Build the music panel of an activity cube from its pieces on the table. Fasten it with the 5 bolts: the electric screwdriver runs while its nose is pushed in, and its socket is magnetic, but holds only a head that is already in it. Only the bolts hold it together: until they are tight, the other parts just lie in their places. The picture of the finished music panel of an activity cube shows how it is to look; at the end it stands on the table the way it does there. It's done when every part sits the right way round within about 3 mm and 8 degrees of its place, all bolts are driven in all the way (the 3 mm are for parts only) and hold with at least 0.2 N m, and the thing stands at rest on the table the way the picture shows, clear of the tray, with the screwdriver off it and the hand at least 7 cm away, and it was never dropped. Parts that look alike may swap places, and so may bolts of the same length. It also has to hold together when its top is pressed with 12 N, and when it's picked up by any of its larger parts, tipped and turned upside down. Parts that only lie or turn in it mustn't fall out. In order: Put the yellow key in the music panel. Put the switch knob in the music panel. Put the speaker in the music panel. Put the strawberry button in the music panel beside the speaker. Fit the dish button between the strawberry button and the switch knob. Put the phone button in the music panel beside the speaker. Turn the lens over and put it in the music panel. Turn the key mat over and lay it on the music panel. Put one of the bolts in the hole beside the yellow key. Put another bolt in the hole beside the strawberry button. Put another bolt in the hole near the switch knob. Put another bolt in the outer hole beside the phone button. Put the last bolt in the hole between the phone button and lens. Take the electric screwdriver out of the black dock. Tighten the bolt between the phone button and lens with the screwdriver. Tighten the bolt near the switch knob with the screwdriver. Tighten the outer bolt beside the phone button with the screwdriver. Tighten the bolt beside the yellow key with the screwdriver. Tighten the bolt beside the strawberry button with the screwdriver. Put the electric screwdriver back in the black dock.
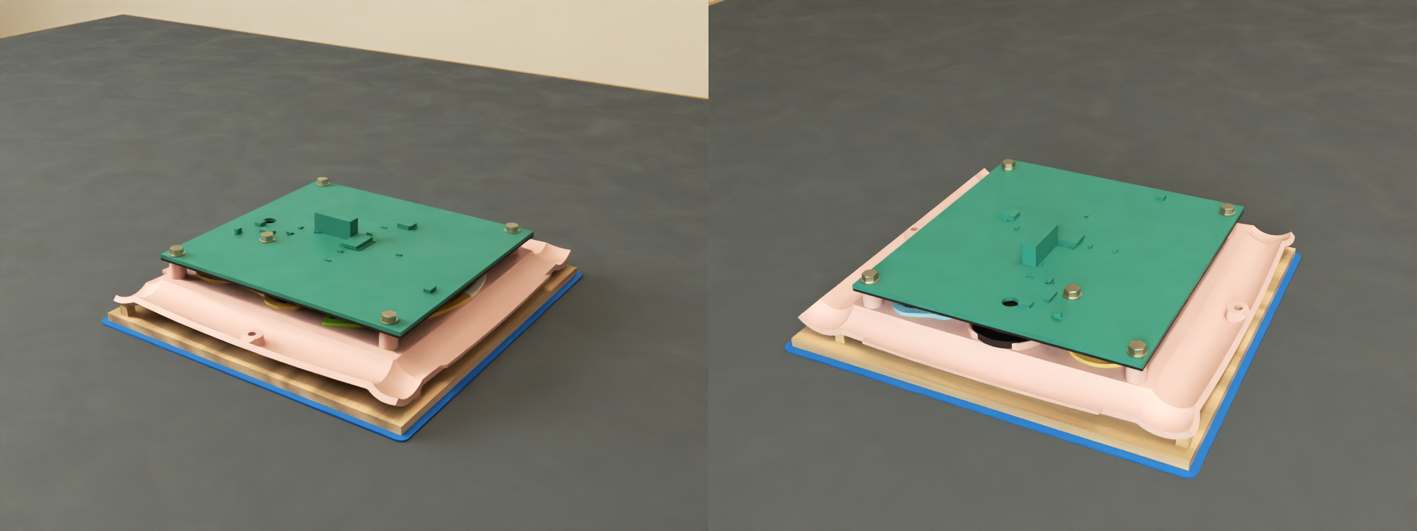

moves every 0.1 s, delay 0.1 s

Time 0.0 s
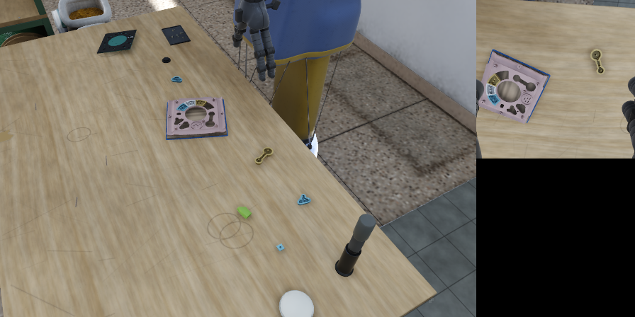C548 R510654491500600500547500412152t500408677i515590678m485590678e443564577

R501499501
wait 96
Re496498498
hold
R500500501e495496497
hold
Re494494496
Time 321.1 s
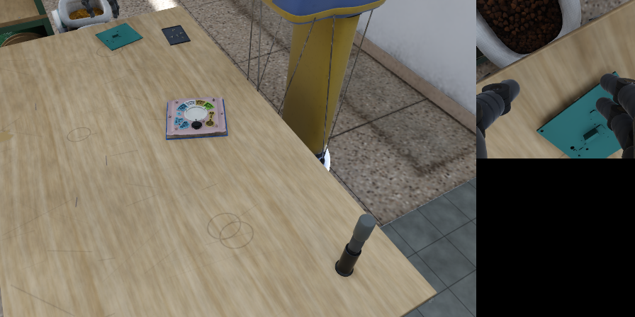C548 R342713667506600500600494502088t500448682i515559683m485559684e410588738

R509498486500467500500t500512495i500488496m500487496
R509497487500467500500t500517494i500481495m500481495
R510497487500467500500t500492499i500499498m500499498e494497493
R512498485500467500500
R512499483500467500500t500491495i500503494m500503494
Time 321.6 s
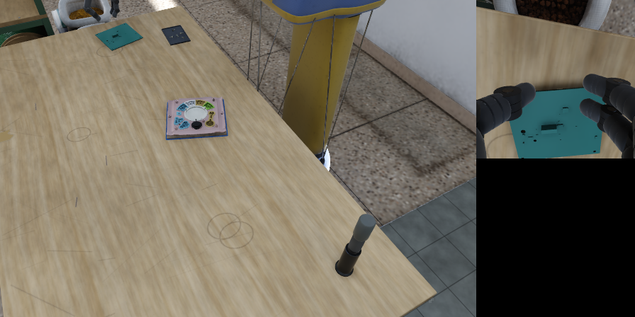C548 R347712660505600504578494562051t500465675i515539677m485539678e407587734

R512499482500467499500t500501493i500498493m500498493
R511500483500468499500t500505491i500493487m500493487
R510501484500468500500t500504493i500497493m500497493e494498491
R510501485500467500500t500506491i500494490m500494490
R509502486500467500500t500509492i500491494m500491494
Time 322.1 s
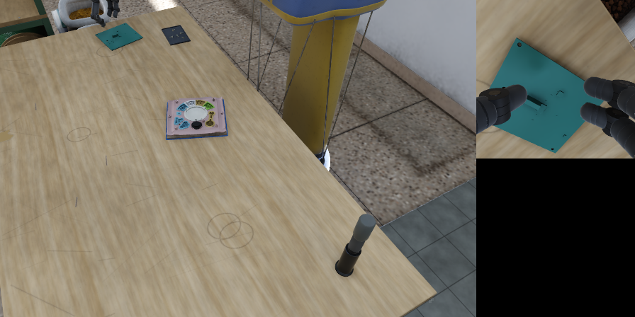C548 R352713652503600506532493595057t500458668i515538667m485538667e404587730

R508503489500467500500t500508494
R507501490499467500500t500506498i500490499m500490499
R508502491499468500500t500504500i500491500m500491500e498498498
R506502494500472500500t500504500i500490500
R504501495500476500500t500504500i500495500m500495500
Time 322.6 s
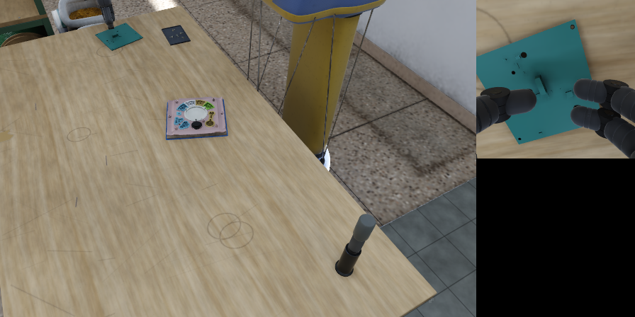C548 R356715645499600506463494593032t500470659i515525660m485525660e402586727

R503501496500481500500t500509500i500495500m500494500
R504502497500487500500t500510500i500496500
R503500498500494500500t500501499i500497499m500498499
Rt500505496i500492497m500493497
Rt500511493i500488494m500487494
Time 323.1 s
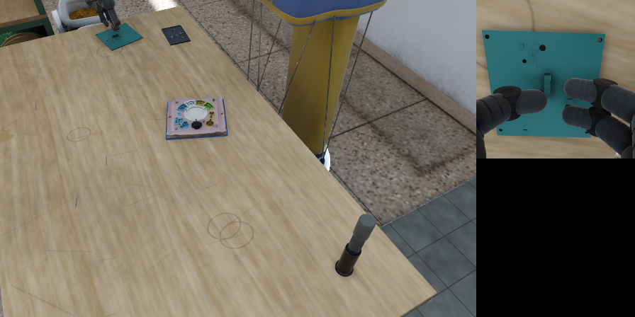C548 R357717643497600506436494576015t500480659i515517660m485518660e402586727

Rt500515492i500487493m500486493
Rt500510495i500492496m500491496
Rt500494506i500509505m500509505
hold
hold
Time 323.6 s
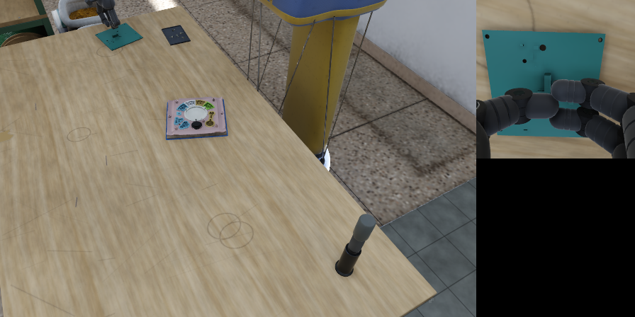C548 R357717643497600506436494577000t500490653i515506655m485506655e402586727

hold
hold
hold
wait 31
R502503499500499500500
R504510497
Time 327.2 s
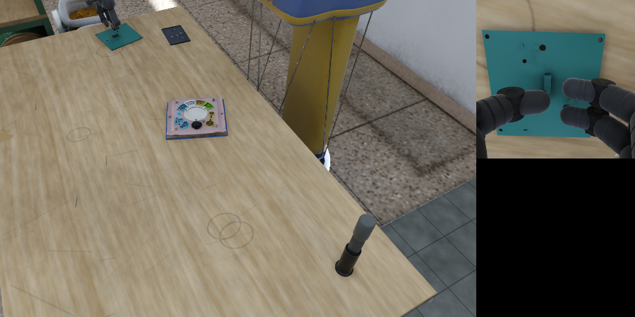C548 R357717643497600506436494577010t500483658i515516660m485516660e402586727

R504513497500498500500
R504513498
R504512499499499501500
R503508499499499501500
R503506500
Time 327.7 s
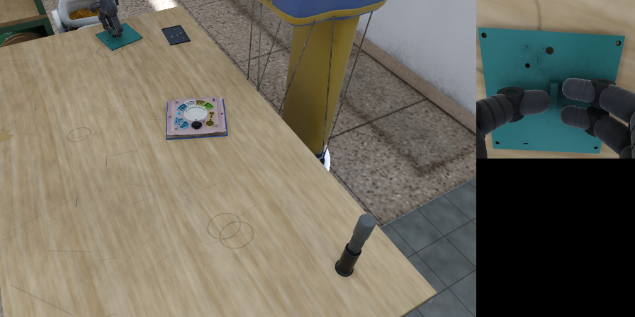C548 R359724642497600505434494575010t500483658i515516660m485516660e401589725

R502505499
R501503499
R501500499
hold
hold
hold
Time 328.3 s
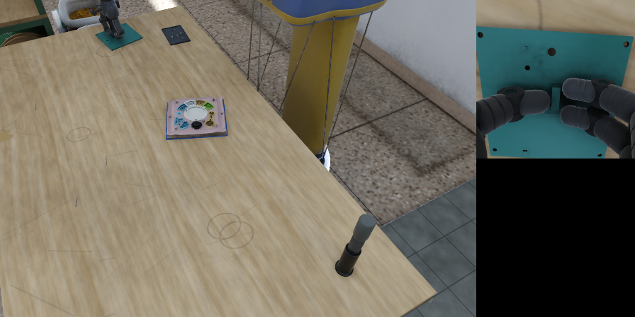C548 R359727641497600505434494575010t500483658i515516660m485516660e401590725

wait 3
R501499500
hold
R501500499
R501500499
R501500499
R501500499
R501500500
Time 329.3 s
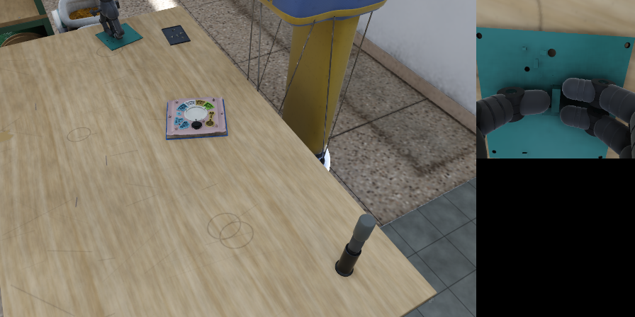C548 R359728641497600505434494575010t500483658i515516660m485516660e400591724

R501500500
hold
R501498500
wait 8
Rt500506500i500495500m500496500
R502499499m500495500
Ri500495500
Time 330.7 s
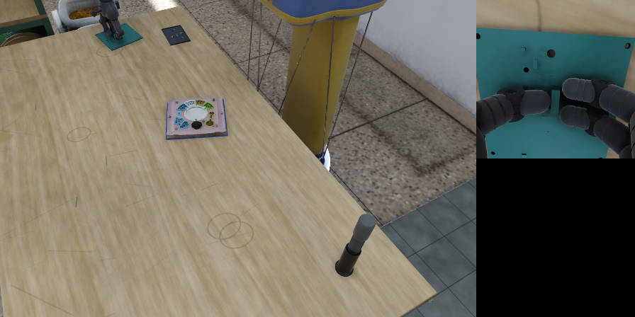C548 R359728641497600505434494575008t500484659i515515660m485515660e400591724

Rt500500499i500500499m500499500
Rt500503497i500497498m500497498
Rt500507495i500494496m500495496
Rt500509495i500493496m500493496
Rm500494497
hold
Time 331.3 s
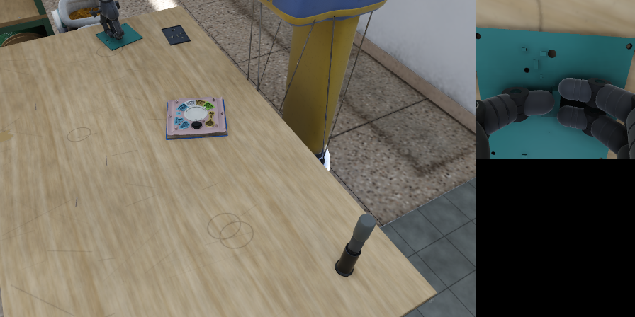C548 R359728641497600505434494574002t500487658i515512659m485513659e400591724

hold
hold
hold
hold
Re506521507
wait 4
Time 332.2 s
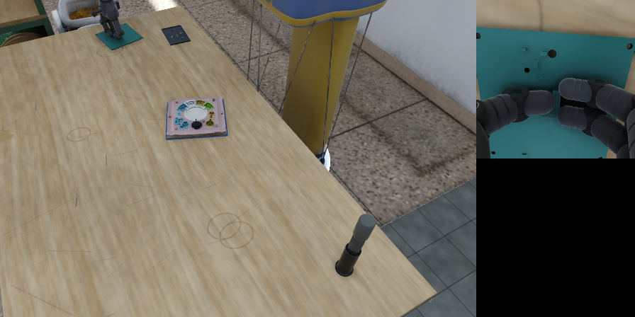C548 R359728641497600505434494574002t500487658i515512659m485513659e402596726

hold
R501493499
R502485498
R505477494500498500500
R511471487500496500500
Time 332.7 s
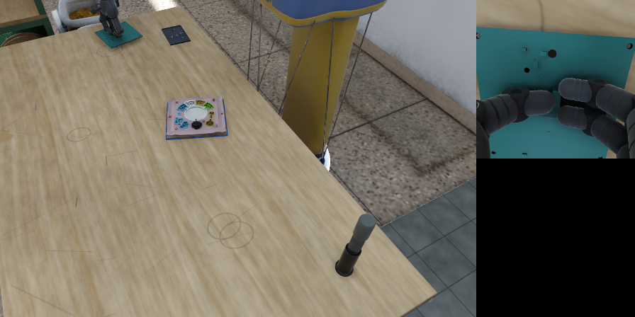C548 R359724641496600505433494574002t500487658i515512659m485513659e402595727

R517469479500494500500
R523472472500491499500
R527479467500490499500e488487483
R529487466500491499500e485484477
R530491464500493499500
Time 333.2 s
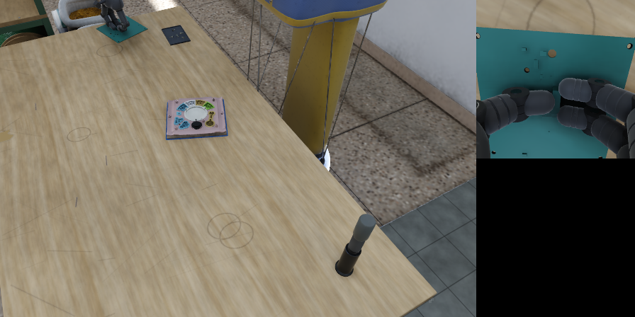C548 R370711627496600504423494564002t500487658i515512659m485513659e399589723

R530494463500494499500e483487469
R531497463500494499500m500493497
R532496462499493499500e484495468
R533499464500493499500
R531497462500492499500m500494497
